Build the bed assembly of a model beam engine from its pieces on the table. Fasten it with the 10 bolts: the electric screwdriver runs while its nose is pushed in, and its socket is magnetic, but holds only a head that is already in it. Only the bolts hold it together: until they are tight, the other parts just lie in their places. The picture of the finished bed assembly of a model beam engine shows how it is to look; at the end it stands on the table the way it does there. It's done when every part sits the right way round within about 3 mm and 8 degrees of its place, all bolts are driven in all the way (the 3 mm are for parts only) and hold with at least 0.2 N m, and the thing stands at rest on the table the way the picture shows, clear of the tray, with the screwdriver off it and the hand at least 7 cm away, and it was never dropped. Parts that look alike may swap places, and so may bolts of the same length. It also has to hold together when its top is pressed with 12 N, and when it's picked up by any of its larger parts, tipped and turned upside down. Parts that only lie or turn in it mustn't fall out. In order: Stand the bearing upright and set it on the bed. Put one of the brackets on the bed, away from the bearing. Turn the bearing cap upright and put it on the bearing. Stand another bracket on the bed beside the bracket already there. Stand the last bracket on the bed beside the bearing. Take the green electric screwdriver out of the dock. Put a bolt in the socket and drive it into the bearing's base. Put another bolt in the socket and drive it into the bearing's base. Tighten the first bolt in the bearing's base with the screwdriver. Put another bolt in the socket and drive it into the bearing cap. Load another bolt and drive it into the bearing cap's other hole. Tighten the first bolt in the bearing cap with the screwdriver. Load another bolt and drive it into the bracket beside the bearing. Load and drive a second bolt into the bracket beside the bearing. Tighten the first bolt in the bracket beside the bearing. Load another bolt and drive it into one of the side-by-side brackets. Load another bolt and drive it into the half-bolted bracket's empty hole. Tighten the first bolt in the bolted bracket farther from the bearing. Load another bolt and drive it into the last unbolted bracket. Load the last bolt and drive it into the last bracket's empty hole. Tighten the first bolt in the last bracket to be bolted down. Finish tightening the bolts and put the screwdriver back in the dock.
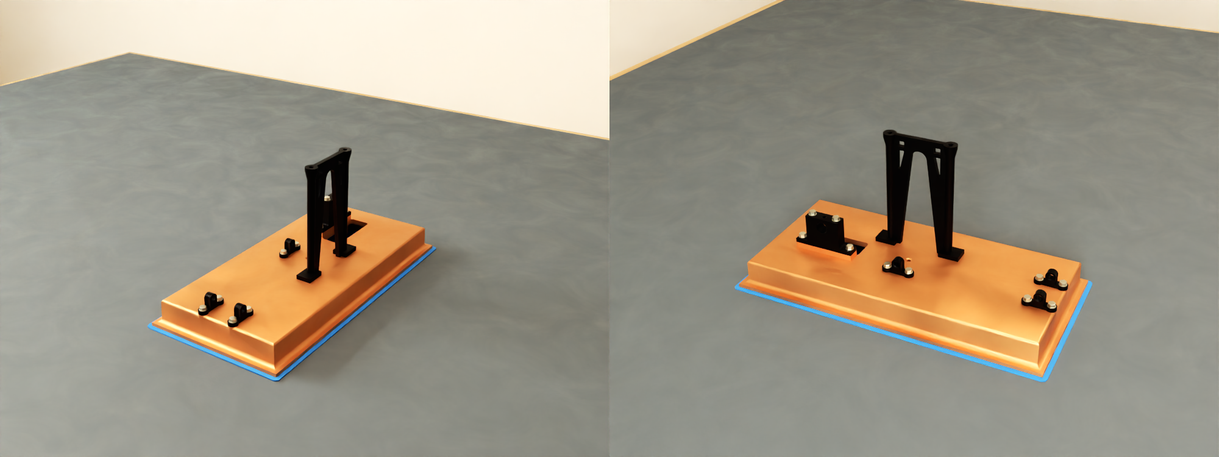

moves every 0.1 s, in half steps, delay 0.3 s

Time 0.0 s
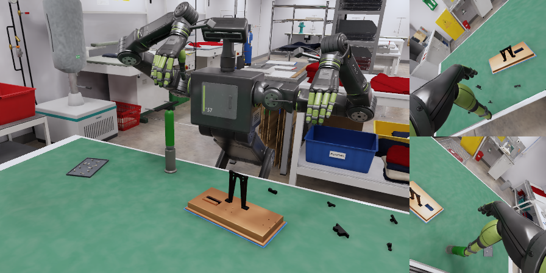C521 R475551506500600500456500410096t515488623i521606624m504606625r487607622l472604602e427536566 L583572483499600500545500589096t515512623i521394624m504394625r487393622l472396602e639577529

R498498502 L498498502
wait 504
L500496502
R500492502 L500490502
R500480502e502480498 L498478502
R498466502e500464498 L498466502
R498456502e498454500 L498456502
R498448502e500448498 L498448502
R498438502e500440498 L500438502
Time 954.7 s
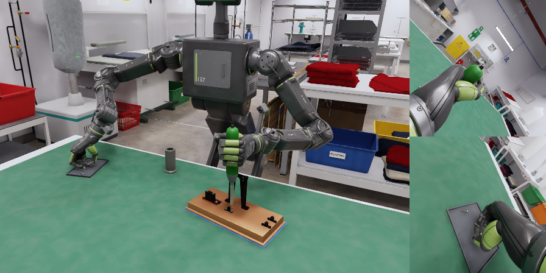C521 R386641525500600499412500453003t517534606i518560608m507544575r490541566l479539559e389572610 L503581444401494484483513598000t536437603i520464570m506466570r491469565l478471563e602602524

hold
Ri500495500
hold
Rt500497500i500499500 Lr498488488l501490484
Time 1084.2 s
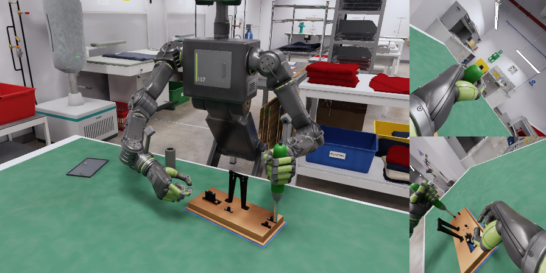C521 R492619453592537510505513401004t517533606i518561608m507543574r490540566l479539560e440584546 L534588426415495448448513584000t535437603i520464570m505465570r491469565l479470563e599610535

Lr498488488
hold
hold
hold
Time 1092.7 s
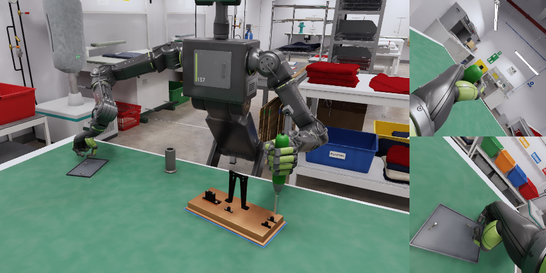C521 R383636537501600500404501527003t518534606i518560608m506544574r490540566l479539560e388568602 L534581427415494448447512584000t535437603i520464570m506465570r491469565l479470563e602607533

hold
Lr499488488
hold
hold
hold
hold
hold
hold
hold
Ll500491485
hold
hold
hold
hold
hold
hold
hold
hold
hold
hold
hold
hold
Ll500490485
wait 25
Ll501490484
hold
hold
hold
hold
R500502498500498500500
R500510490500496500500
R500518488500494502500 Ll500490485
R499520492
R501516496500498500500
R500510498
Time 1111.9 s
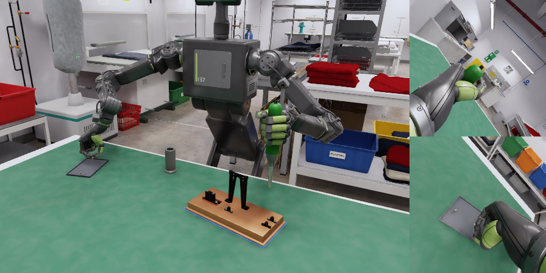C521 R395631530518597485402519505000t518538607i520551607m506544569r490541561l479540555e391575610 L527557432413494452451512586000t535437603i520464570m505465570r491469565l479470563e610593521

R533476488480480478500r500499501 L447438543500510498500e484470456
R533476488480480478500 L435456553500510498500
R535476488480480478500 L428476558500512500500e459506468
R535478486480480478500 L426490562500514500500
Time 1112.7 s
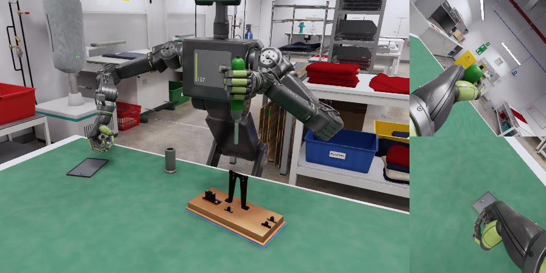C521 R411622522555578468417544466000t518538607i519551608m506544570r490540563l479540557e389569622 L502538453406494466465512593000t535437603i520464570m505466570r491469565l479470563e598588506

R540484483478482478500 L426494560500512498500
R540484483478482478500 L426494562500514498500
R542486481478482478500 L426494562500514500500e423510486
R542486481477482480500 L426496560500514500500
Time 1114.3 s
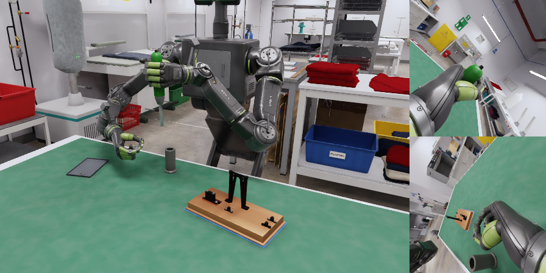C521 R450610504598504482482530406000t518539606i520551608m506544571r490540563l479540557e404597611 L448540495400494496495513599000t535437603i520464570m505465570r491469565l479470563e548598504

R549492476475486481500
R547494478477486482500
R542494479481488484500
R533496484484490489500
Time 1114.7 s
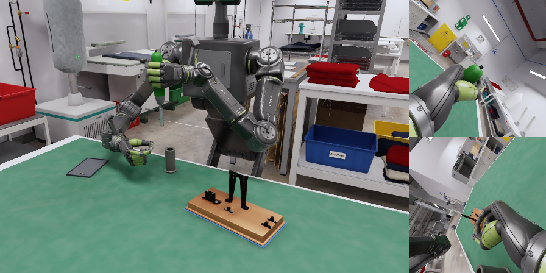C521 R459608499599489493495515401000t518539606i520551608m506544571r490540563l479540557e414606604 L448540495400494496495513599000t535437603i520464570m505465570r491469565l479470563e548598504

R522498490489494494500
R511498496
hold
R502498502500500500500
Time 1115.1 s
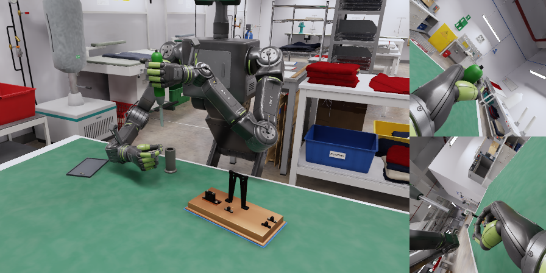C521 R467607495597478504505500400000t518539606i520551608m506544571r490540563l479540557e426612592 L449540494400494496495512599000t535437603i520464570m505465570r491469565l479470563e548598504

hold
hold
hold
hold
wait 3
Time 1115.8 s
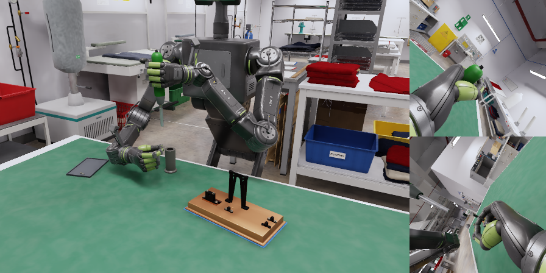C521 R467607495597477505505500400000t518539606i520551608m506544571r490540563l479540557e427612591 L449540494400494496495513599000t535437603i520464570m506466570r491469565l479470563e548598504

hold
Ll499491485
Lr498487489
hold
Ll500490485
hold
hold
Lr499487489
Ll501490485
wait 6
Lr499488488
hold
hold
hold
hold
R502496502500498500500 L502498502
R502496500498490498500 L501508504498506498500
R500496498498480498500 L503518507500514498500
R503498496498476498500 L504530509500520498500
R502498498498478498500 L506538511500524498500r498487489e558502494
R504496501499480496500 L508540514500526500500
R502496500498480498500 L508538514500524500500
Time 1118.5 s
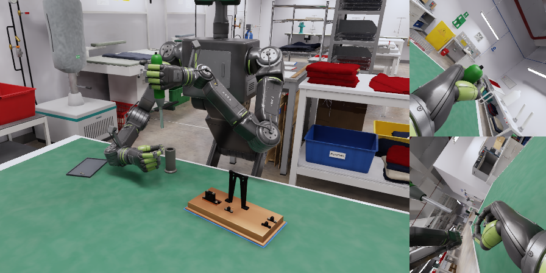C521 R467607495596476515515499401000t518539606i520551608m506544571r490540563l479540557e427609584 L448543496400494503502512599000t535437603i520464570m506466570r491469565l479470563e554599504

R502498500498486500500 L504528511498514498500
R502498500498496500500 L501518506
L499512504498502498500
L501508504
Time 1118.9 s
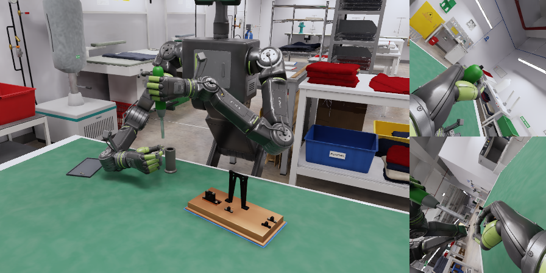C521 R467607495592474528528498404000t518539606i520551608m506544571r490540563l479540557e427607578 L450551498402493519518512598000t535437603i520464570m506465570r491469565l479470563e563600505

L502502502
R502496502 Ll500491485
hold
hold
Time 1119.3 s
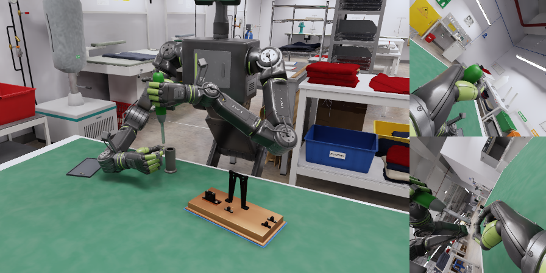C521 R467607495592474530530497405000t518539606i520551608m506544571r490540563l479540557e428606576 L450555499402494521520513597000t535437603i520464570m506466570r491469565l479470563e565601506

Rt499502499
Rt500504498i501497498m500500498r500501499l500500499 Lr499488488
Ri501496498m500500497r500500497l500500498
Rt500504498m500500497 L502498502
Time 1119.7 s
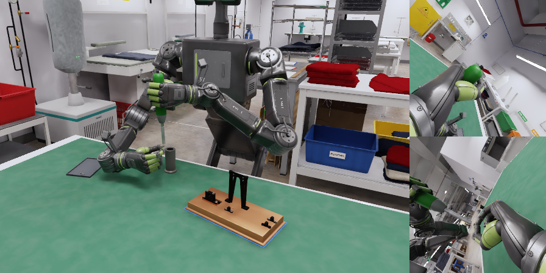C521 R467607495592474530530497405000t518539606i520551608m506544571r490540563l479540557e428606576 L450555499402494521520513597000t535437603i520464570m506466570r491469565l478471563e565601506

Rm500500497r500500497l501501498
Rm500500497r500500497l501501498
Rm500500497l501501498
Rm500500497r500501498l500500498 Ll500490485
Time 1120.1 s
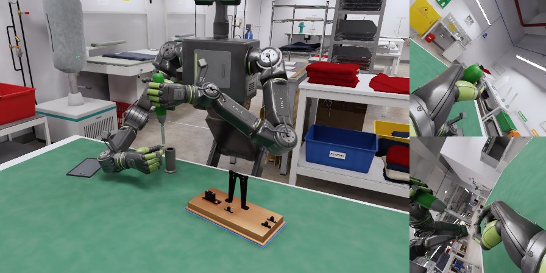C521 R467607495592474530530497405000t517539606i520551608m506544568r490540560l479540555e428606576 L450555499402494521520513597000t535437603i520464570m506466570r491469565l478471563e565602506

Rm500501498l500500498
Rr499501499l500501498
Rr499501499
hold
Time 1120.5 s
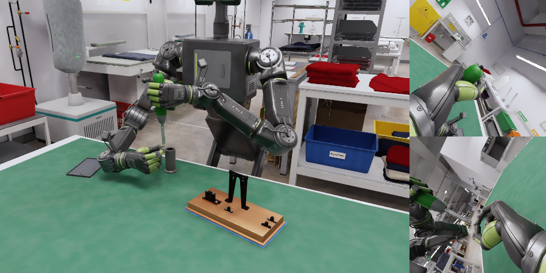C521 R467607495592474530530497405000t517539606i520551608m506544564r491541558l479541552e428606576 L450555499402494521520513597000t535437603i520464570m506466570r491469565l478471563e565602506

Rt501504498i500496497r500501499
hold
hold
hold
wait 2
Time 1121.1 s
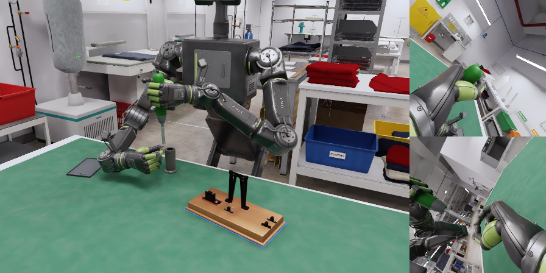C521 R467607495592474530530497405000t518539606i520551608m506545564r490543556l479542551e428606576 L450555499402494521520513597000t535437603i520464570m506466570r491469565l478471563e565602506

hold
hold
Lr498487489
hold
hold
Ll501490484
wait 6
Ll500490485
hold
hold
Lr499488488
hold
hold
hold
hold
R504498501498498500500
R504496501496498501500
hold
Lm499488489r499487489
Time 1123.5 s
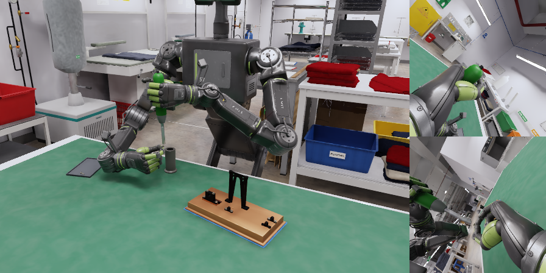C521 R468607495592474530530496405000t518539606i520551608m506545564r490543556l479542551e428606576 L450555499402494521520513597000t535437603i520464570m506466570r491469565l479470563e565602506

hold
hold
R502498502
hold
Lm500488489
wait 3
Lr498488488
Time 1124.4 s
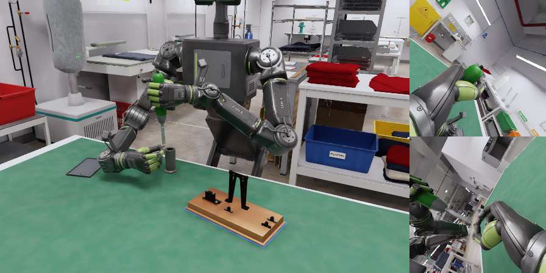C521 R468607495592475531531495405000t518539606i520551608m506545564r490543556l479542551e428606575 L450555499402494521520513597000t535437603i520464570m505465570r491469565l478470563e565602506

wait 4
Ll499491485
hold
hold
Ll500490485
Lr499487489
hold
hold
Ll501490485
Lm500488490
R502496502
R502494502
R502492502498500500500
R502492500
R502494500e494496499
R502494502t500504499 Lm500489489
R500492502
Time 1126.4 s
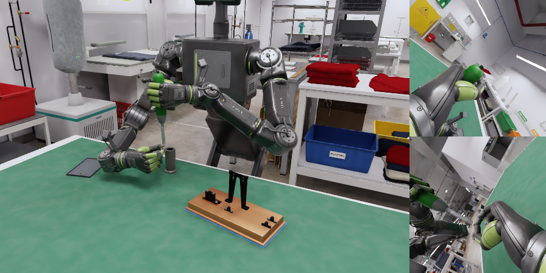C521 R468606495592475531531494405000t518539606i520551608m506545564r490543556l479542551e428606575 L450555499402494521520513597000t535437603i520464570m505465570r491469565l479470563e565602506

R502492502
hold
Rt500505497
Ll500490485
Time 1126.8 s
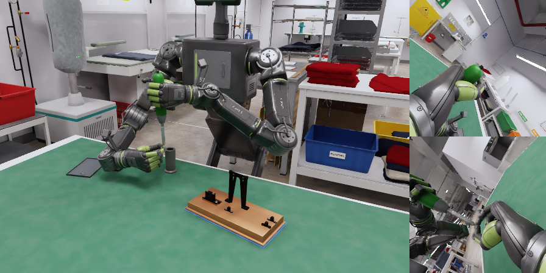C521 R468605495592475531531494405000t518539607i520551608m506545564r490543556l479542551e427605576 L450555499402494521520513597000t535437603i520464570m506465570r491469565l479470563e565602506

Lr498488488
R502500502t501504498
R502502502
R502506500
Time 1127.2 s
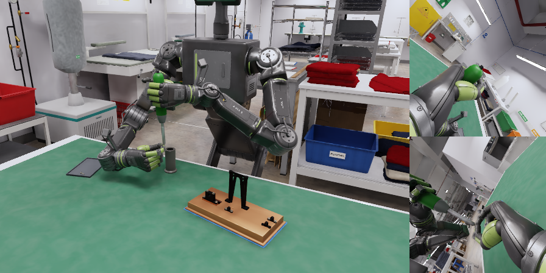C521 R468605495592475531531494405000t517540606i520551607m506545564r490543556l479542551e427606576 L450555499402494521520513597000t535437603i520464570m506465570r491469565l479470563e565602506

R500506500
R500506502i500496498
R502504502
R502496502 L502498502500500500500
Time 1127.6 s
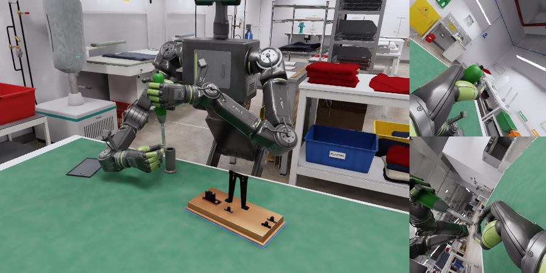C521 R468606495592475531531494405000t517540606i520551607m506545564r490543556l479542551e427606575 L450555499402494521520513597000t535437603i520464570m506465570r491469565l479470563e565602506

hold
hold
hold
hold
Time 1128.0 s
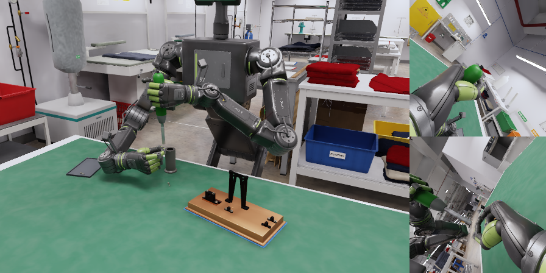C521 R468606495592475531531494405000t517540606i519550607m506545564r490543556l479542551e428606575 L450555499402493521520513597000t535437603i520464570m506465570r491469565l479470563e565602507

R500498502
R490500498t500502499i500499499m500500502r500499502l500499501
R479504494t500497499i499505500m500500504r500497503l501497503 Lr499487489
R475506491t500494501i499509501m500499509r500497506l501498507
R477506494t500494501i499509501r500499507
R486502497t500496501l500500504
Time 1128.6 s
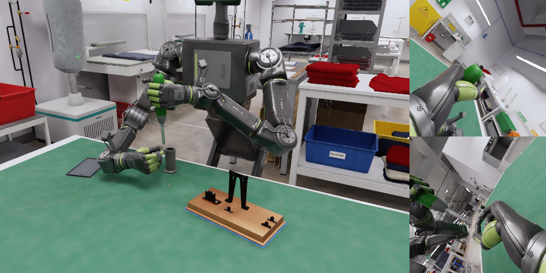C521 R467607494592475531531494405000t517540606i519551607m506545564r490542557l478542551e428605575 L450555499402493521520513597000t535437603i520464570m506465570r491469565l479470563e565602507

Rt500498500m500500502r500501503l500500502
Rm500500502r500500502
Rl500500501
hold
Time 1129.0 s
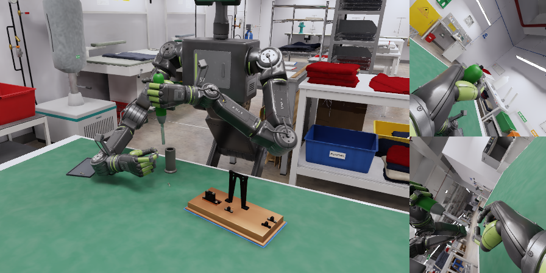C521 R462608493592475531531494405002t517535607i518560608m506543573r490540564l479539558e427603571 L450555499402493521520513597000t535437603i520464570m506465570r491469565l479470563e565602507

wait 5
Ll499491485
hold
hold
Lr498488488l500490485
hold
hold
Lm499488489
hold
Ll501490485
hold
hold
Lr499487488
hold
hold
hold
hold
Lm500489489r499487489
hold
hold
hold
L502490502
L502474498
L505466483498496498500l500490485
L513480454498490498500
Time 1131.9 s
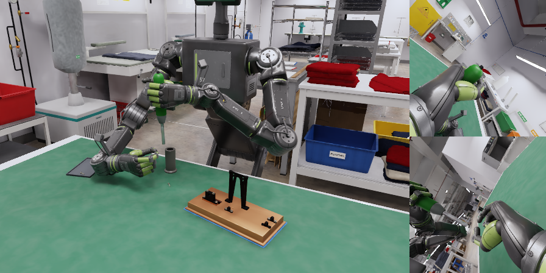C521 R462608493592475531531494405003t517534606i518561608m506543575r490540566l479539559e427603571 L450555499402493521520512597000t535437603i520464570m505465570r491469565l479470563e565602506

L519496428500486498500
L523506417500484498500r498488488e525486488
L523510417498484500500
L523512417498484500500m500488489
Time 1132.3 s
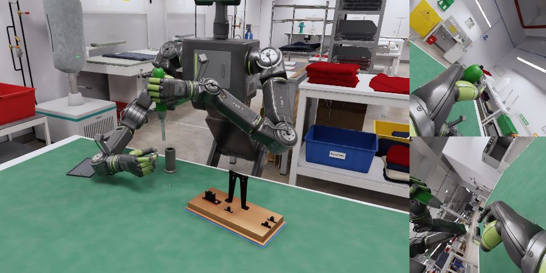C521 R462608493592475531531494405003t517534606i518561608m506543575r490540566l479539559e427603571 L451551494402494518517513598000t535437603i520464570m505465570r491469565l479470563e565599504

L523514421500484498500
L522512427500486498500e513490494
L519508438500488498500
L514502456498490498500
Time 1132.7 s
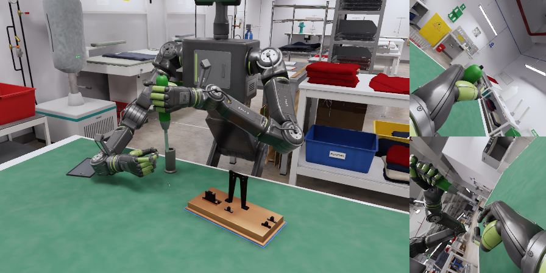C521 R462608493592475531531494405003t517534606i518561608m506543575r490540566l479539559e427603571 L455554474400494506505513599000t535437603i520464570m505466569r491469565l479470563e569598503

L509502473500494498500
hold
hold
L499496504
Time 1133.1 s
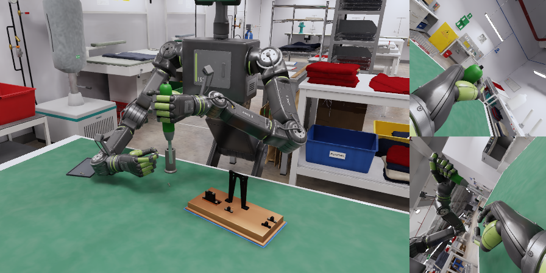C521 R462608493592475531531494405003t517534606i518561608m506543575r490540566l479539559e427602571 L459557459400494497496513599000t535437603i520464570m505466569r491469565l479470563e571597502

hold
hold
hold
Lr499487489
hold
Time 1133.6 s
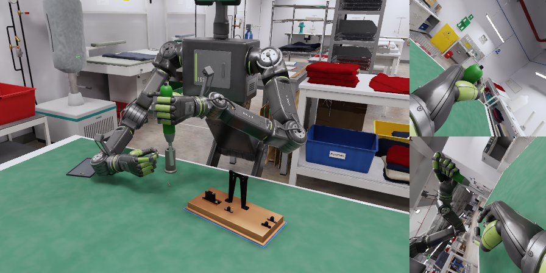C521 R462608493592475531531494405003t517534606i518561608m506543575r490540566l479539559e427602571 L459557458400494496495512599000t535437603i520464570m506465569r491469565l479470563e571597502

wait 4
R502496502
R502484502500500502500
R500470502499502508500
R500474502499504518500
R501486504499506528500
R501494504498508534500
R501498504497510536500
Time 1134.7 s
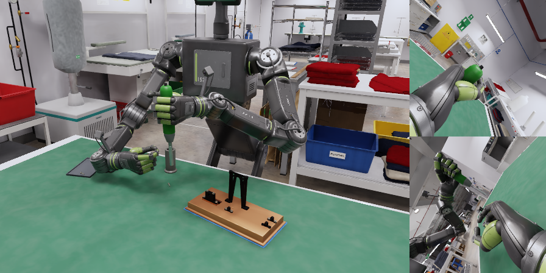C521 R462605492593479530530495405003t517534606i518561608m506543575r490540566l479539559e424602574 L459557458400494496495512599000t535437603i520464570m506465569r491469565l479470563e571597502

R504500503499510536500
R504500503500508535500
R506500503498508534500e463476514
R506500503497508536500
